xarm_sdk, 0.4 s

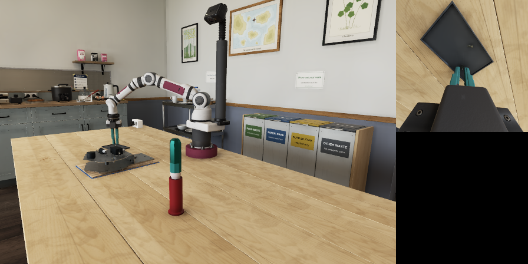R 309 -445 24, -5 -9 -100, 85 -53 0, 10. Camera 809 1027 377, -60 -78 -19, -80 61 1
arm.set_servo_cartesian([308.8, -445.5, 24.1, 179.9, 5.7, 58.2])
arm.set_gripper_position(107)

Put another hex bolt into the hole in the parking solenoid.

arm.set_servo_cartesian([310.2, -442.3, 26.7, 179.8, 27.0, 58.6])
arm.set_gripper_position(149)
